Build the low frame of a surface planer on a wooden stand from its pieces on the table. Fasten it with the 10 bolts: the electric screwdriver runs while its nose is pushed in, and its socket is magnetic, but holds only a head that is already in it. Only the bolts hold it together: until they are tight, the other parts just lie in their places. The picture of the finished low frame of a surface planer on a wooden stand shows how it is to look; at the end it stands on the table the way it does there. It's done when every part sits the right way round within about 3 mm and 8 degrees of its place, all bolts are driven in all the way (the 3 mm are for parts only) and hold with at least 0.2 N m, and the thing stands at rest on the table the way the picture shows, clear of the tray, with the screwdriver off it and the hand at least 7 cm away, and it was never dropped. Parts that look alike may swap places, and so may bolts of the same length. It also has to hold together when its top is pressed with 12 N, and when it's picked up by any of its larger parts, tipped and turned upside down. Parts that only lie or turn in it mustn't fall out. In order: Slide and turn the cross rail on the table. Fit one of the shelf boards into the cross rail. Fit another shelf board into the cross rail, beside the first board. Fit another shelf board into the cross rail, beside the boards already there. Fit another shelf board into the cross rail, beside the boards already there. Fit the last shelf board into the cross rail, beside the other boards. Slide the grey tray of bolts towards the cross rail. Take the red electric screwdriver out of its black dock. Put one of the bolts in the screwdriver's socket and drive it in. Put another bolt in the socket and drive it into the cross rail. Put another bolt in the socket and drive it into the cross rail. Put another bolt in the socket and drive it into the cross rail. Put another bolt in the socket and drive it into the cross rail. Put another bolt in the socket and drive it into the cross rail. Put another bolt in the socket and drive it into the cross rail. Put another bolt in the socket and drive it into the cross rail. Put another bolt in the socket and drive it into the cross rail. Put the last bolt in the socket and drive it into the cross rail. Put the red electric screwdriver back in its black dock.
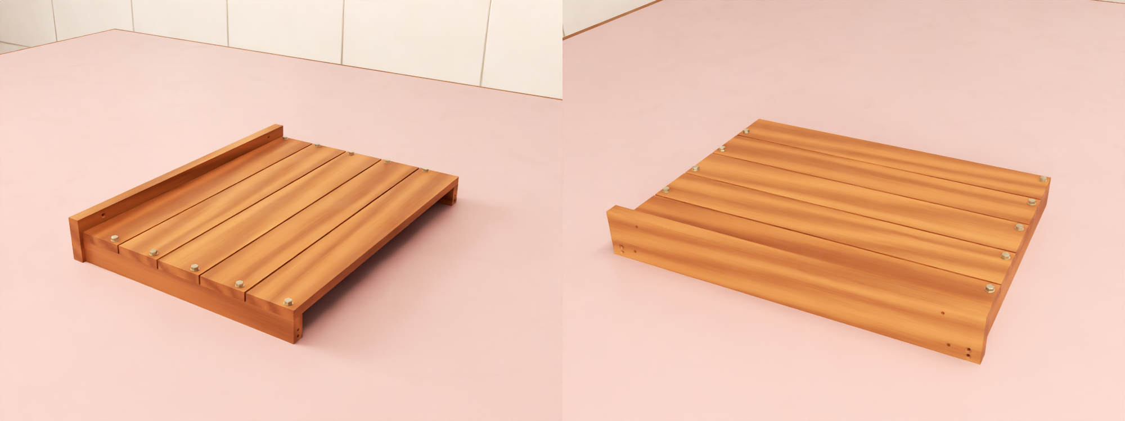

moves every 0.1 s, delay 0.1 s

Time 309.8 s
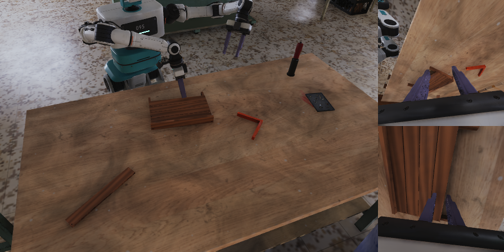C546 R490720528518598491483513598037e408632518 L554692577473582449588500453062e543668673

R486465498507500502500
R487470499506500501500
R491479498505500501500
R494487499
R498494500501500501500
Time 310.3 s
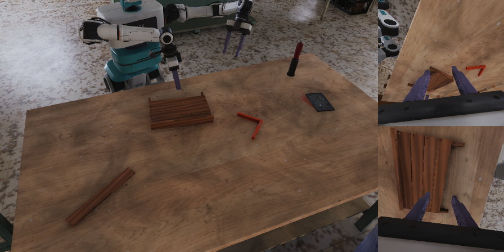C546 R483703527517599502483501598062e398628515 L554692577473582449588500453062e543668673

hold
hold
hold
hold
hold
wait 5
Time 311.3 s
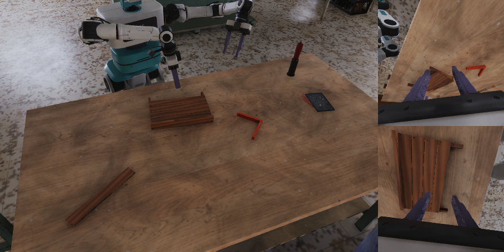C546 R483702527516599503483500598062e398627515 L554692577473582449588500453062e543668673

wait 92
R499500499
R495500497
R490500493499499500500e491495499
R481501487497499500500
R472502482495499501500
R463503476493499501500
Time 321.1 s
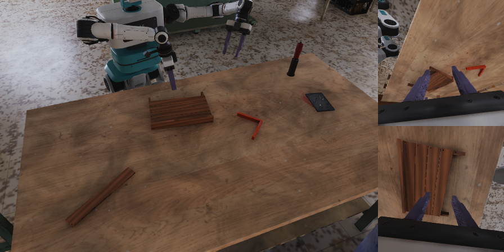C546 R476702522516599500481503598062e393626514 L554692577473582449588500453062e543669673

R458503473492499501500
R455505472493500502500
R455505471493500502500
R454504471493499503500e462498499
R454502472493499504500
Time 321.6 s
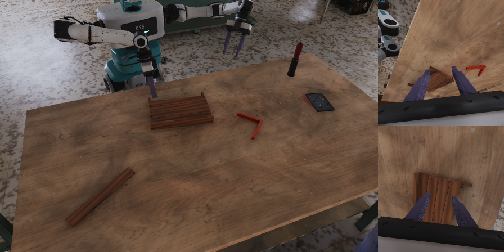C546 R452704507514598486480516597062e371625511 L554692577473582449588500453062e543669673

R455502472493500505500
R454503472493500506500
R454502473493500506500
R453502474494500506500e468505507
R453503474495500507500 Le500498501
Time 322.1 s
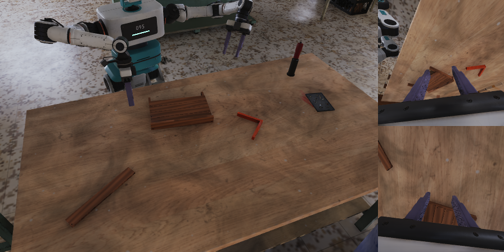C546 R426706493505596474477527594062e351626512 L554692577473582449588500453062e543668673

R453503472495500508500e470518503
R455503471495501508500
R457503471496501508500e477521502
R456502472496501509500
R453502473497501509500
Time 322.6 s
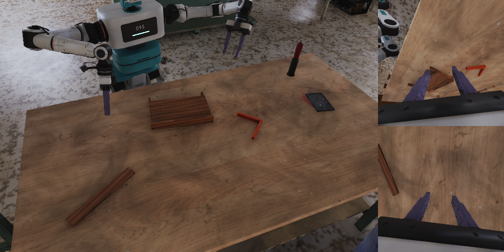C546 R401707477492594466473531591062e334635515 L554692577473582449588500453062e543668673

R453502474498501509500e480518506
R454502474498501510500
R455502473499501511500
R455502473499501511500
R453503474500501510500
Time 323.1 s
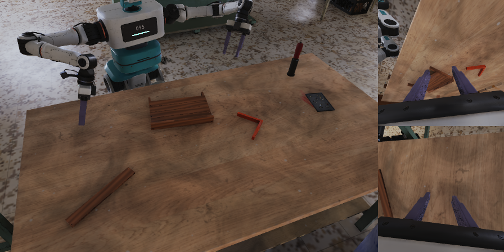C546 R375708463475590464469528591062e324644519 L554692577473582449588500453062e543668673

R451503474501501510500
R452503474501502511500
R453503474501502511500
R452502474502501511500
R450500475503501511500
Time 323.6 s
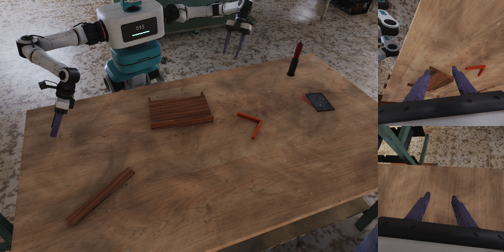C546 R348710449457584468467519593062e321648520 L554692577473582449588500453062e543668673

R452499476504502511500e505507495
R455500476505502510500
R460500478504502510500
R465498481503501509500
R475499486502500506500
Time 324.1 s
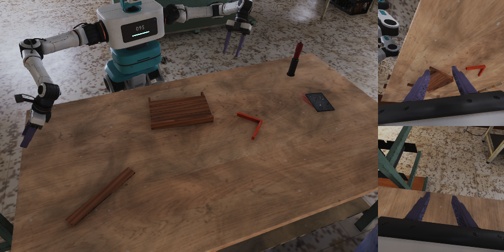C546 R322710437440577477468503595062e324650517 L554692577473582449588499453062e543669673

R485501491501500504500
R493501494
R498501498500500501500
hold
hold
